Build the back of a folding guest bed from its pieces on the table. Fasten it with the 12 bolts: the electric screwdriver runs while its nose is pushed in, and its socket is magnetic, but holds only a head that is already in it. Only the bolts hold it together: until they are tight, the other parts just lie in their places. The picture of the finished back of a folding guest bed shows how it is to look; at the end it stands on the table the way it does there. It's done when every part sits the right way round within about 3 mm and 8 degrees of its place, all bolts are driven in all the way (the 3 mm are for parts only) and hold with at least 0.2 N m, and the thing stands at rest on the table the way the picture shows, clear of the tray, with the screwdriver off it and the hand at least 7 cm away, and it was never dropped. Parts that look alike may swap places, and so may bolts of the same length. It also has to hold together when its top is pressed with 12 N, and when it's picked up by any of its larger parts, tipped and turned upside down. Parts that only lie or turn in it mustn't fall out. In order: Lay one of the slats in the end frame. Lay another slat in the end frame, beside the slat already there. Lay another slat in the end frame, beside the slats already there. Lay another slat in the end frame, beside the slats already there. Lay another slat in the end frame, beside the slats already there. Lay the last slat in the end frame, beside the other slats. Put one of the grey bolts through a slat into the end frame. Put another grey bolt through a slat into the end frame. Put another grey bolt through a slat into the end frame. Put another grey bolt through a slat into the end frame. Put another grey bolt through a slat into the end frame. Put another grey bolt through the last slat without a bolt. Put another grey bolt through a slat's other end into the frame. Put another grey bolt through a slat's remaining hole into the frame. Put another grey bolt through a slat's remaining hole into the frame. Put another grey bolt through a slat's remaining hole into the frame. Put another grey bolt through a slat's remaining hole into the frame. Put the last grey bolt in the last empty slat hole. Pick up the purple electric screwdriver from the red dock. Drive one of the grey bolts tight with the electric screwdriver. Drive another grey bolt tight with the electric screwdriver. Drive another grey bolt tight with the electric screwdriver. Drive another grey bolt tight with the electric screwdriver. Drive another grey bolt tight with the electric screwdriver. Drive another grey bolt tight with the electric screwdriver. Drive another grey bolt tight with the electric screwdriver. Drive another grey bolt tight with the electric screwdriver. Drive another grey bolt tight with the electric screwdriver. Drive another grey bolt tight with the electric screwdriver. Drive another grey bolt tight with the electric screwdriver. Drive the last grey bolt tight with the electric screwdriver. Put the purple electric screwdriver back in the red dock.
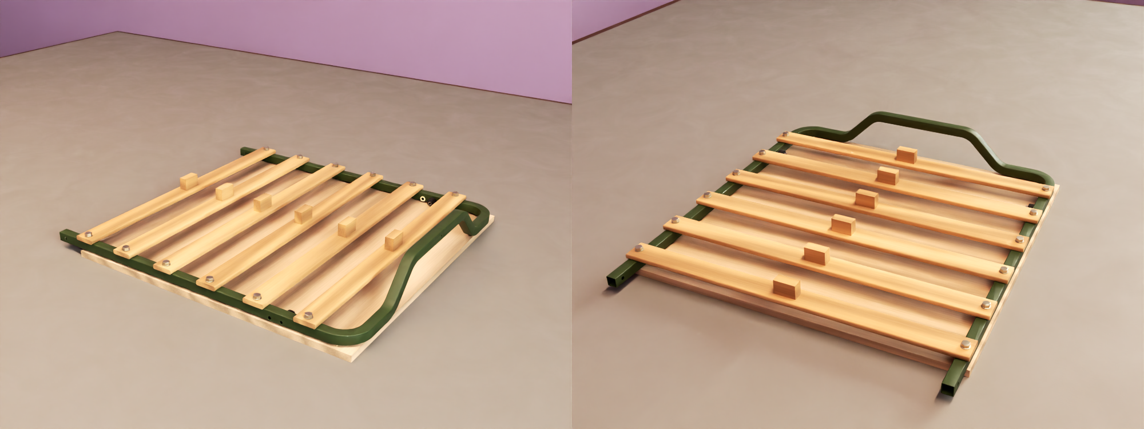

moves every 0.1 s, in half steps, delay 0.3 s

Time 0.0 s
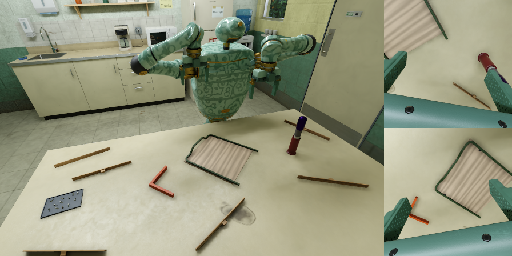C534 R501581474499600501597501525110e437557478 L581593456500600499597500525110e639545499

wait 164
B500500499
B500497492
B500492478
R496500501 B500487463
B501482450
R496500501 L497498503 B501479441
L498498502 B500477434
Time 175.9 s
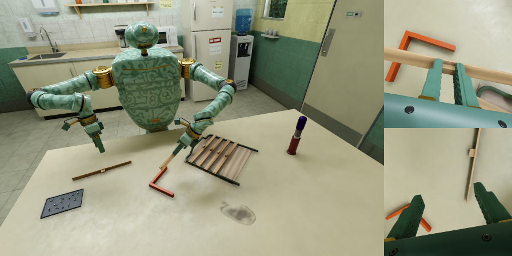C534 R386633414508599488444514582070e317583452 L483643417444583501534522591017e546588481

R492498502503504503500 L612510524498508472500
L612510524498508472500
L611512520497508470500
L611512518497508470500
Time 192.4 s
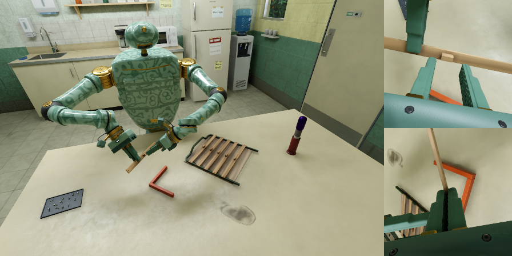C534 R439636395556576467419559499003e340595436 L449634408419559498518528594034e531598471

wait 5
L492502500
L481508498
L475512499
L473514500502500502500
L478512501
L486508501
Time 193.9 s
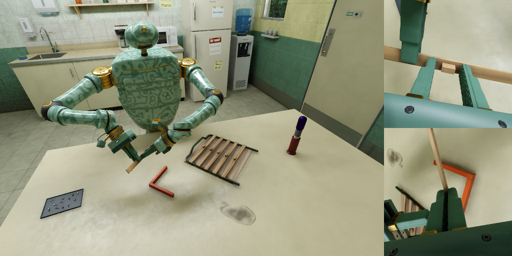C534 R439636395556576467419559499003e340595436 L442638408419558499518527595034e526600469

L500498500500500500494
hold
L500498502500500500494
hold
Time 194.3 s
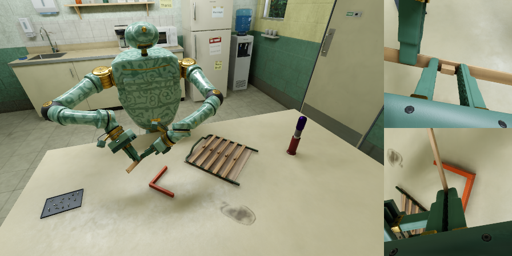C534 R439636395556576467419559499003e340595436 L442638408419558499518527595024e526600469

L500498502500500500494
hold
hold
hold
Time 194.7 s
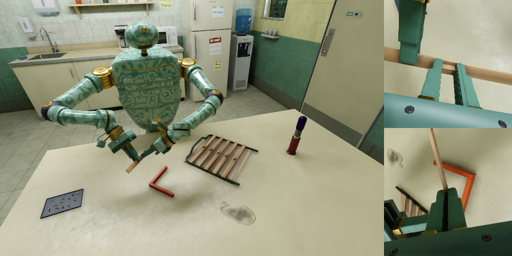C534 R439636395556576467419559499003e340595436 L442638408419558499518527595018e526600469

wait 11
R500500500498500500517
hold
L500500500
R500498502
hold
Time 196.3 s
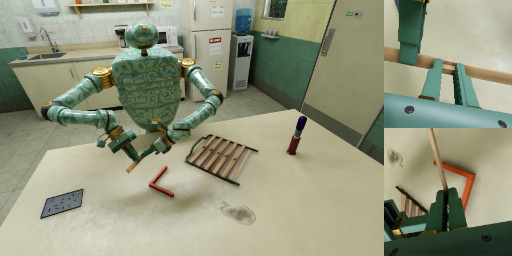C534 R439636395556576467419559499020e340595436 L442638408419558499518527595017e526600469

hold
R498496502500500500540
R491486506500500500540
R479476509500498500540 L500498502
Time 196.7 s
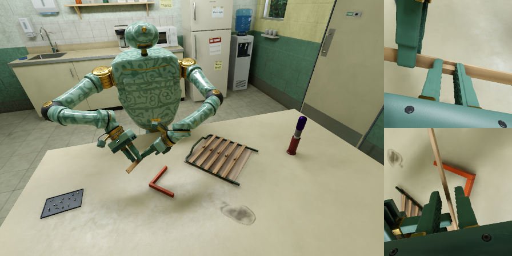C534 R439636395556576467419559499020e340595436 L442638408419558499518527595017e526600469

R459468509503498503540 L505498503
R440468506504496507532 L515498503499500496500
R425490495503490514500 L539500508498502490500
R413514479506488519500 L566506512498504484500
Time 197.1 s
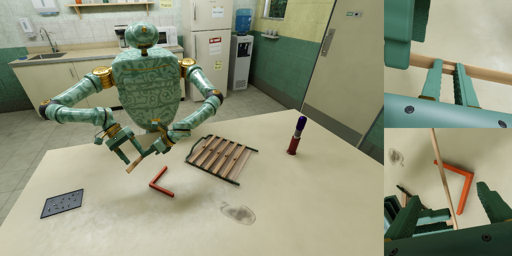C534 R434632396555577468419558499101e336592438 L443638408419558499518527595017e526600469

R407530468507486523500e473478516 L591510510497506478500
R405534462507484523500 L603510509497508476500
R407530462508486525500 L610512516498508474500
R408528464508486525500 L613514519498508474500
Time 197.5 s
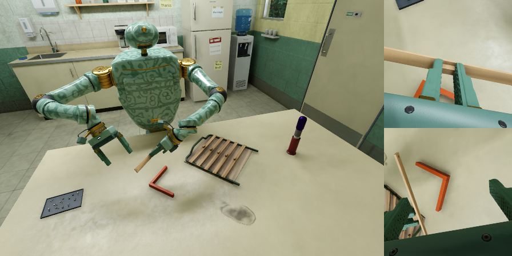C534 R416634392547585475412547493109e328587443 L456639410426567499523526594017e533596472

R409528461508484525500 L611512518498506474500
R408528457508486525500 L610510514498506474500
R406530458506486525500 L610510514498508474500
R403532463506484525500 L610508516498508474500
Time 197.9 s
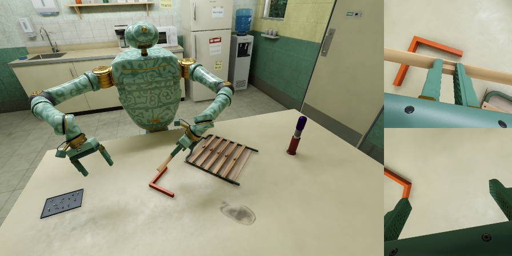C534 R395640384534593486406532485109e326585443 L481642413440580501532523592017e542592478

R399528463506486525500 L613508517498508474500
R401526463506486525500 L613508517496506474500e526478525
R410528465508486525500 L610508516496506474500
R421534469505488523500 L608508514498508472500
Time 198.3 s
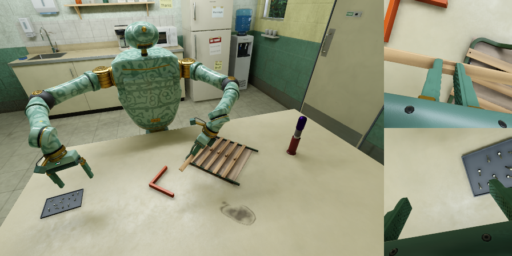C534 R374647375518598494404516475109e329584441 L505644416456590502541518589017e549588484

R443542476502492516500 L607508512498508472500
R466546485500494510500 L607508512498506474500
R486536493 L610506516496506474500
R498522498 L610506516496506474500
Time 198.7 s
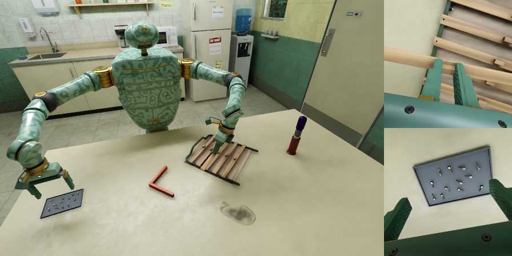C534 R357655369504600500406503467109e336585437 L529646419475597502549511586017e554585489

R500510500 L600510514497506476500
L585518511497504478500
L555528506499504486500
L527532502500502492500
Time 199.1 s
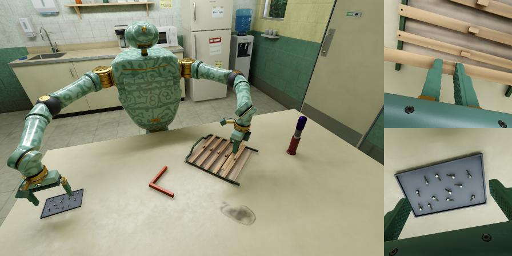C534 R355661368501600500406501466109e338588436 L553648422493600500554503584017e557584494

L510522500
L500510500
hold
L498500500
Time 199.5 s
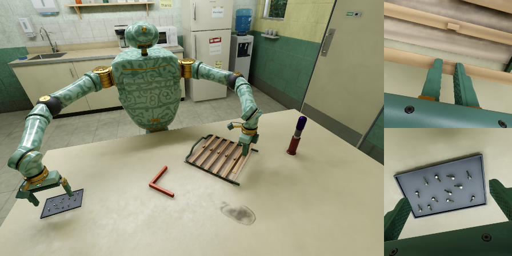C534 R355661368501600499406501466109e338588436 L561654422501600500556499583017e557587494

hold
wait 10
L498506500
L498518500500500502500
L498532502
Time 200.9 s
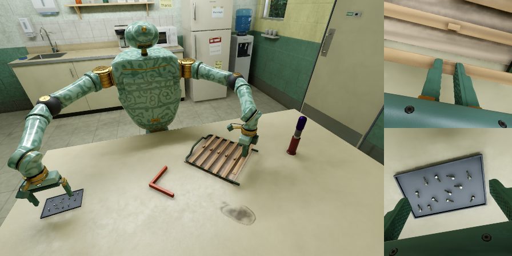C534 R355661368501600499406501466109e338588436 L561654422501600500556500583017e557587494

L498544502501500504500
L498542502
L498532502500500502500
L498520500
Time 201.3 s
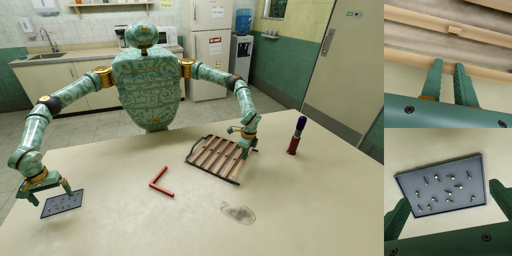C534 R355661368501600499406501466109e338588436 L560661422499600501556500583017e555591493

L498512500
L498504500
hold
L500500500
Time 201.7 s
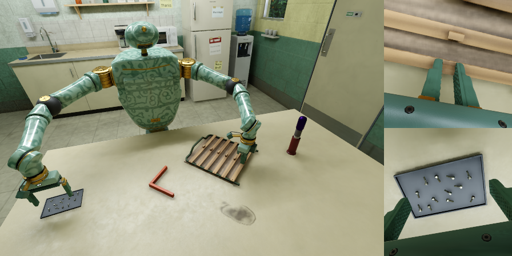C534 R355661368501600499406501466109e338588436 L560667422498600501556500583017e554594492

hold
hold
hold
hold
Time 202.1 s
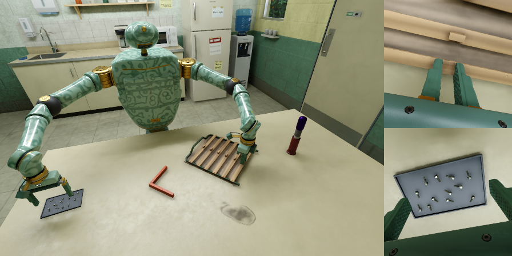C534 R355661368501600499406501466109e338588436 L560667422498600501556500583017e554594491

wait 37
L500500502500500500517
hold
hold
hold
hold
hold
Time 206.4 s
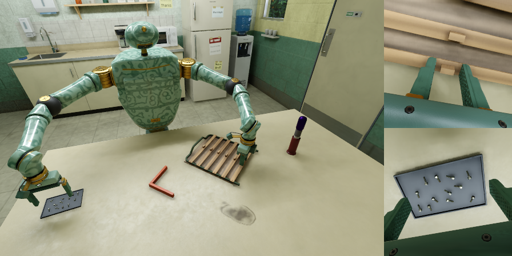C534 R355661368501600499406501466109e338588436 L560667422498600501556500583034e554594492

L498498500
L498496500
L500486500
L500470502
L500452502e510470506
L498436502
L498430500
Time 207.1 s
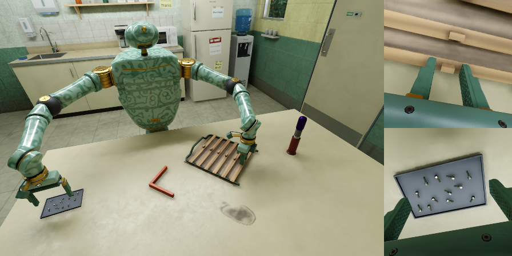C534 R355661367501600499406501466109e338588436 L560664422498600501556500583034e555592492

L498440500
L496456501
L498476502
L500490502
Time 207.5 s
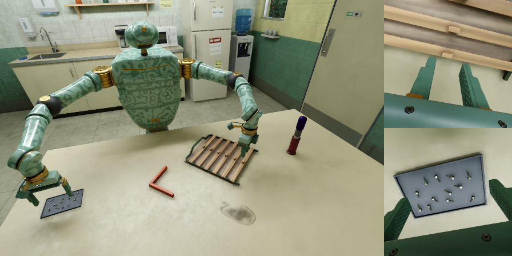C534 R355661368501600499406501466109e338588436 L559650422498600501556500583034e557585494

hold
hold
hold
hold
